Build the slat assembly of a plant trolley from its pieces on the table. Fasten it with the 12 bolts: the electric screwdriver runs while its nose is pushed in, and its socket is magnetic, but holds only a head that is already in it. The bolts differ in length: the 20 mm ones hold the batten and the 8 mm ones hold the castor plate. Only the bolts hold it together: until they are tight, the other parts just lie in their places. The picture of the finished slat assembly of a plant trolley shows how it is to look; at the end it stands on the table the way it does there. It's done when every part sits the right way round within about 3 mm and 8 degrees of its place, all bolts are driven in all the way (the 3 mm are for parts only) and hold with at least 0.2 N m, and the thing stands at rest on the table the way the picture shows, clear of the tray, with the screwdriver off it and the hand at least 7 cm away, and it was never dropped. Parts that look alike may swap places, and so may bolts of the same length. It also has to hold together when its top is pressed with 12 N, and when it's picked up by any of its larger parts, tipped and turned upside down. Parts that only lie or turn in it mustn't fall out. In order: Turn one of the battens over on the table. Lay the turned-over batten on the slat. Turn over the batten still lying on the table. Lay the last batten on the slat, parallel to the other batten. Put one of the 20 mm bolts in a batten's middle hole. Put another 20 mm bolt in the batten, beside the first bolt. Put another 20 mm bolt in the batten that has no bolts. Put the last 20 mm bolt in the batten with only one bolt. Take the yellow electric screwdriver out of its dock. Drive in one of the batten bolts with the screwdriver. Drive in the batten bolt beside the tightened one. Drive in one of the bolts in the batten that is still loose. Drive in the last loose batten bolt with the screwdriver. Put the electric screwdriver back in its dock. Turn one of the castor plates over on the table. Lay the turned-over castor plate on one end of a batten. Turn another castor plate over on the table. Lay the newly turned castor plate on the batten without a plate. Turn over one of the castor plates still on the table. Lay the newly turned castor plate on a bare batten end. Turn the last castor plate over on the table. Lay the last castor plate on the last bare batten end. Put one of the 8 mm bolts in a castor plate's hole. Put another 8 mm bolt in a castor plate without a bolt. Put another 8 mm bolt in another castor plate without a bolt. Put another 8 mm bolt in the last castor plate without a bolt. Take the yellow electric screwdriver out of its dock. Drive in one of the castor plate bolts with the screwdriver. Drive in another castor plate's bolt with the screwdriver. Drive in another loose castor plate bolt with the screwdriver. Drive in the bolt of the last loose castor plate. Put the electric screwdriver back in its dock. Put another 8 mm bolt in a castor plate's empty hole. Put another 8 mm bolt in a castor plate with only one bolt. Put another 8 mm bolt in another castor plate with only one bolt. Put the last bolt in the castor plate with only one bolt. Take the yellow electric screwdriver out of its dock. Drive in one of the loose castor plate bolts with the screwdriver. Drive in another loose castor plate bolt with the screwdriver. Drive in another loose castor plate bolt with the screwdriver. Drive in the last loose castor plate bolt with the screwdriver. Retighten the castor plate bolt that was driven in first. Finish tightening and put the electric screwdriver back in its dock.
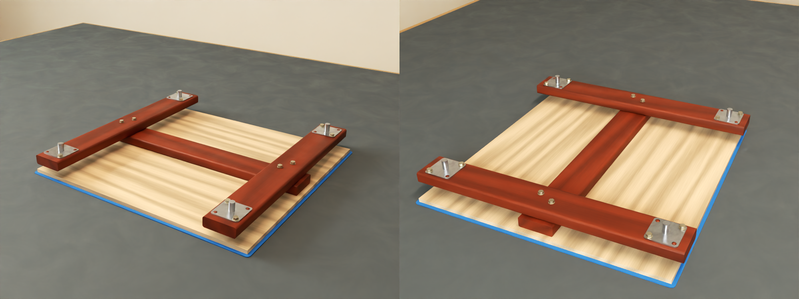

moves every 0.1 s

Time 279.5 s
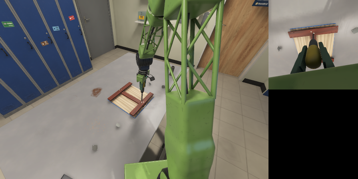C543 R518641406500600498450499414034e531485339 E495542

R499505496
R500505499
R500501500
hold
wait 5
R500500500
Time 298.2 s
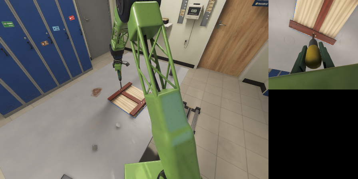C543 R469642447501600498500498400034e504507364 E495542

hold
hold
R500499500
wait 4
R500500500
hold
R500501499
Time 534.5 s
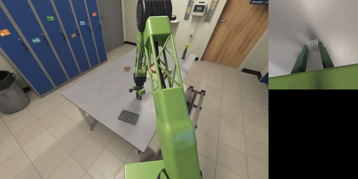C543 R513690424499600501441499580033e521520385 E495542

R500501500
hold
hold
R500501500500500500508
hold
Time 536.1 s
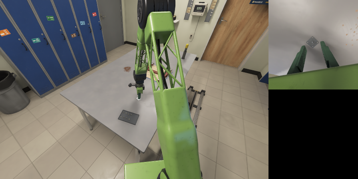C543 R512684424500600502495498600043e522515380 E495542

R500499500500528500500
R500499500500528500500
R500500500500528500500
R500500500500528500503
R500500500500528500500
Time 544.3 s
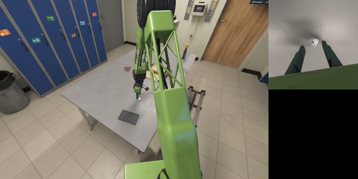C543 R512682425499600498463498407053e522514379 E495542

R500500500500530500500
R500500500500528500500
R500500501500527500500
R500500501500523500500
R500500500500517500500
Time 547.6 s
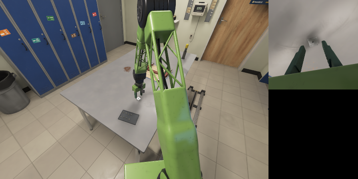C543 R512682425498600499420498441053e522515379 E495542

R502515497500500500466
R502516498
R501513499500500500492
R500510499
R500508499
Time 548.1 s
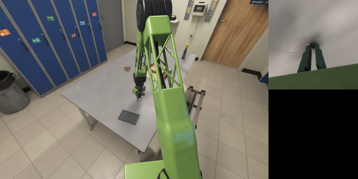C543 R513690424499600499420498441013e521520384 E495542

R500506500
R500504500
R500503500
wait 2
R500503500500500500500
hold
R500503500500500500494
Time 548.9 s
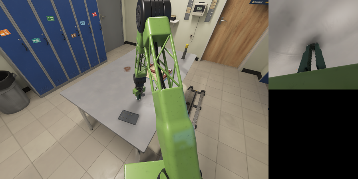C543 R513691424499600499420498441013e521520385 E495542

R500503500500500500494
R500503500500500500491
R500501500
hold
hold
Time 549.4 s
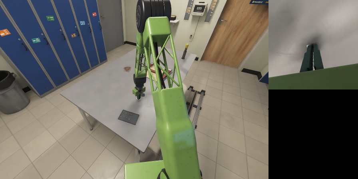C543 R513691424499600499420498441005e521521385 E495542

hold
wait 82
R500496500
R500490500
R500485499
R500483499
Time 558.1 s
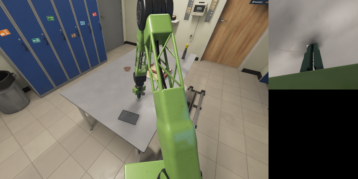C543 R513688424499600500420499441005e521518382 E495542

R500484499
R499487499
R499493500
hold
hold
hold
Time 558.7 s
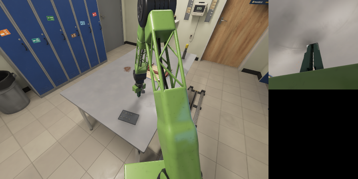C543 R512682423499600499420498441005e522514378 E495542

hold
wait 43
R501498504500498500500
R503494512500494500500
R504490522500489500500
R505486533500483500500
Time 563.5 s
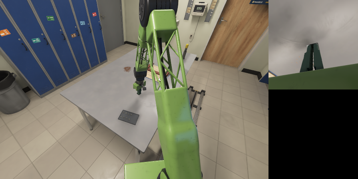C543 R514679431499600499428498431005e524514379 E495542

R506485541500479500500
R509487547500477500500
R510490549500476500500
R510492549501476500500
R510493549501475500500
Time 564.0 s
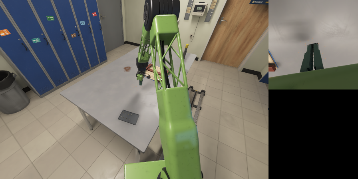C543 R518673454499600498462498408005e529519385 E495542

R509496550501475500500
R508499550500475500500
R508498549500475500500
R508498549501475500500
R508500549501475500500
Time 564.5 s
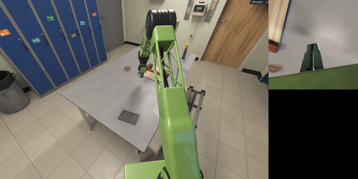C543 R522670485500600498515498401005e532531397 E495542

R509503549501475500500
R511505549501475500500
R511507548501475500500
R510509548501475500500
R508511547501476500500
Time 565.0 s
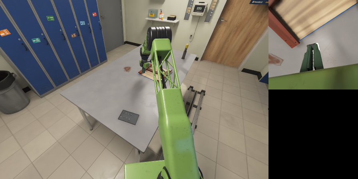C543 R527673509500600498556498417005e536551411 E495542

R508513543500478500500
R507513536500482500500
R505511526501487500500
R503506516501492500500
R501503507
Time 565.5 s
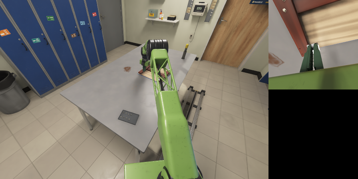C543 R530679527501600498578498438005e538571421 E495542

hold
hold
hold
hold
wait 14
R495501501
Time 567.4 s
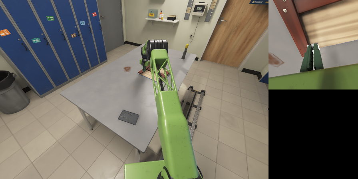C543 R530679527501600498578498438005e538571421 E495542

R489502504
R484503506
R482503506
R484504505
R490505504
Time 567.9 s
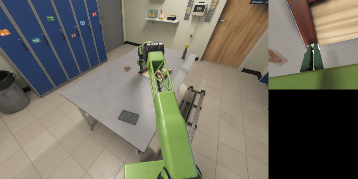C543 R522681529501600498578498438005e533576422 E495542

R496505502
R499504500
R500504499
R500504500
R500503500
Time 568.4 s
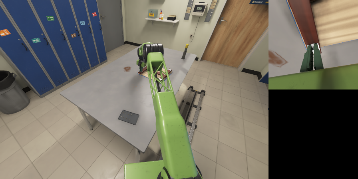C543 R521683530501600498578498438005e532578423 E495542

R500503500
R500503500
hold
hold
hold
hold
hold
R500503501
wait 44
R500501501
hold
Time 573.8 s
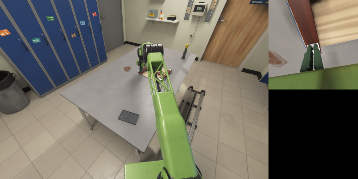C543 R521683530501600498578498438005e532578423 E495542

hold
R500501501500500500514
R500501501500500500508
hold
hold
R501497500500500500507
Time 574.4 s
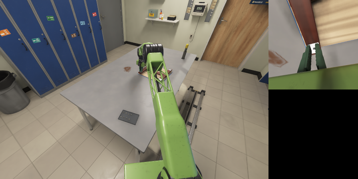C543 R521683530501600498578498438013e532578423 E495542

R501488499
R499482491499500501511
R495483475496499502500
R492489461494498503500
R490496452492497505500
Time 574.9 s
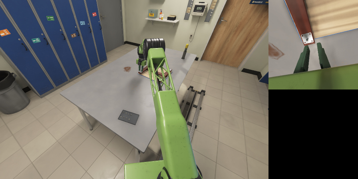C543 R519676520498600493579497439025e532566418 E495542

R490500447491497505500
R489501446490498505500
R489500446490498505504
R490500447490497505500
R490499447490497505497
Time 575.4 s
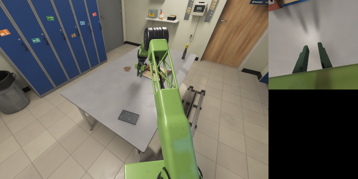C543 R514676490490597476583495444029e532551410 E495542

R489500446490497505500
R489502445490497505500
R488502447490497505500
R488502448490497506500
R488500447490497506500
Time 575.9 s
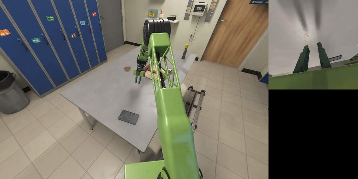C543 R508677461482589459586494450027e530541403 E495542

R489500446490497505500
R489502446490497505505
R489502446491497505500
R490501447491497505496
R490501448490497505500
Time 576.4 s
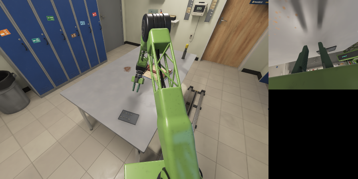C543 R502678431477579444589494456031e528535399 E495542

R490502448490497505500
R490501447490497505500
R491502448490497505500
R491504449490498505500
R490505449491497505500
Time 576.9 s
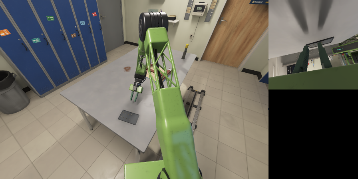C543 R497679403473565429592495461028e524534397 E495542

R489505449491497505504
R489504448490497505500
R490504449490497505500
R492504452491497504497
R494503459493498504500
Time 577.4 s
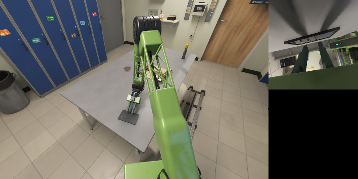C543 R491682374473550418594498467031e516538399 E495542

R496502471495499503500
R498501483497499502500
R499500493498499501500
hold
R499501500
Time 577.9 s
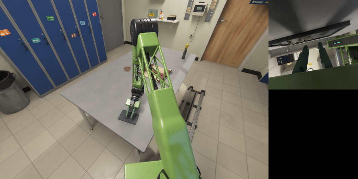C543 R490682366472545415595499468030e514540400 E495542

hold
R500500500
hold
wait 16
R500502499500502500489
R499505496500506500500
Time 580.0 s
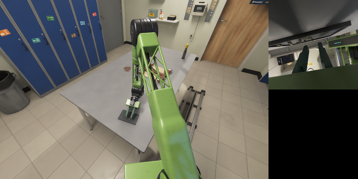C543 R490683366471544415595499467026e514541400 E495542

R499507494500507500488
R499506495500506500500
R499505497500504500500
R500505498
R499505499
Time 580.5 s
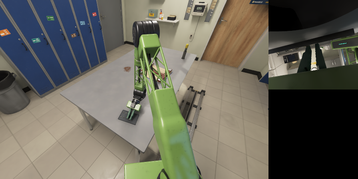C543 R490686363464544418591499459014e516543403 E495542

R499504499
R500503499
hold
hold
hold
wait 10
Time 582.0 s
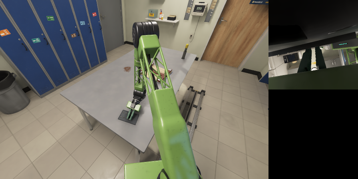C543 R489687363463544418591499459013e516544403 E495542

R500503500501501499493
R500503500501501499493
R500503499500500500493
R500502499500499500493
hold
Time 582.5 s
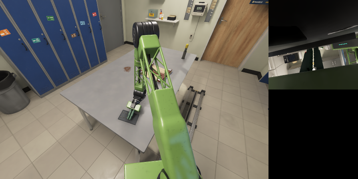C543 R489687363463544418591499459006e516544403 E495542

hold
R499501500
R499496500
R500491500
R500489499
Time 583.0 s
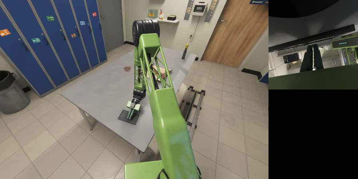C543 R489684363464545418591499459006e516542402 E495542

R500491499
R500495500
hold
hold
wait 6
R501499503501500500500
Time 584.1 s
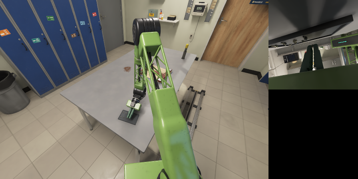C543 R489682363464545418591499459006e516540400 E495542

R503496510503498501500
R505492520505496501500
R507488530508494502500
R509486538510492502500
R509485543511490502500
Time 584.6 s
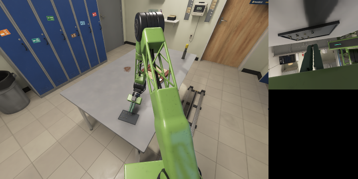C543 R493677376469553421594506467006e519532395 E495542

R509486546511490503500
R509488547511490503500
R509490548512490502500
R509490549513490502500
R511491550512490503500
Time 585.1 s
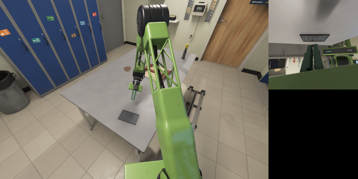C543 R497671400480567429598515487006e522526391 E495542

R511494551512490503500
R510496551513490503500
R511496552513490503500
R511498553513490503500
R511500553513489502500
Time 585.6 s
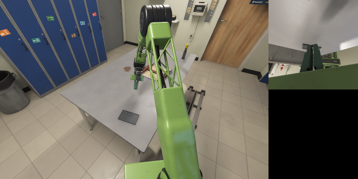C543 R503667428488581443597521510006e525527392 E495542

R510500552513489502500
R509500553513490503500
R509501553513490503500
R509502553513490503500
R509503553513490503500
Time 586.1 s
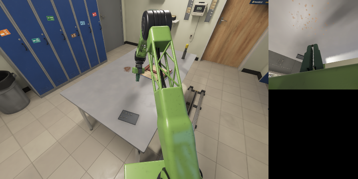C543 R508666457493592462592521534006e528533397 E495542

R509504554513490503500
R509505554513489503500
R509507553513489503500
R508508552513490503500
R508510553514490503500
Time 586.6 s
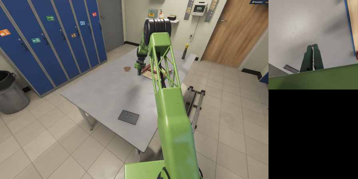C543 R514669489492599485580515558006e531542405 E495542

R508511553514490503500
R507512552513490503500
R507513550512490503500
R507515546512491503500
R506513540511493502500
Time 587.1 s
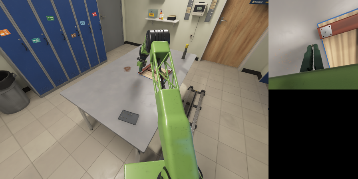C543 R518675516488599506567504574006e535557414 E495542

R503510529508495501500
R502507518505496501500
R501504508
R500501502
hold
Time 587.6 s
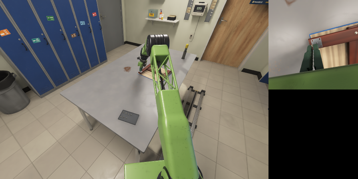C543 R519678525486598513562499578006e537562417 E495542

hold
hold
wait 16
R502502498
R504504497
R505505497
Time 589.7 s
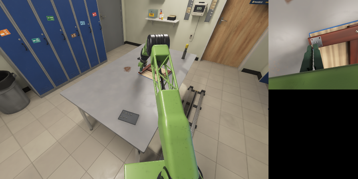C543 R520679525486598513562499578006e537562417 E495542

R505506496
R504505497
R502503499
R501502499
hold
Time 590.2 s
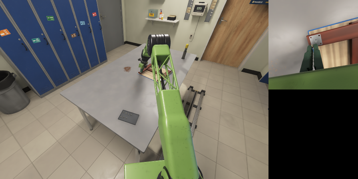C543 R522681523486598513562499578006e538562417 E495542

R500500500
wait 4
R500501500
R500503500
R500504500
R499503500
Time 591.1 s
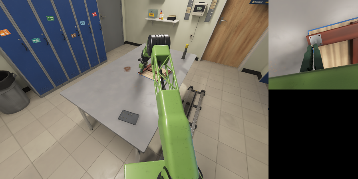C543 R522682523486598513562499578006e538563417 E495542

R499502500
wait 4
R500501500
R500500499
R500499499
R501499499
R502499499
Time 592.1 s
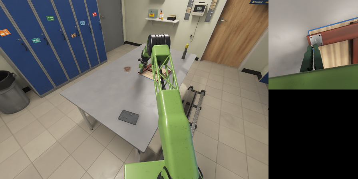C543 R522682523486598513562499578006e538562417 E495542

R502500499
R501501500
R501503500
R500503500
hold
